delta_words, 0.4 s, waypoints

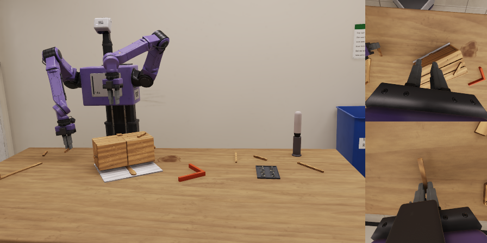R -640 504 1757, 10 99 -5, -100 10 0, 9. L -368 264 1740, 1 100 0, 96 -1 -27, 24. Base. Camera 1324, -1 21 98, 100 4 0

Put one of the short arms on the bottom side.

R right 15 up 31 near 3 tipaway 1 cw 31 tipright 14 close 9 L left 108 up 41 away 18 cw 9 B500500500
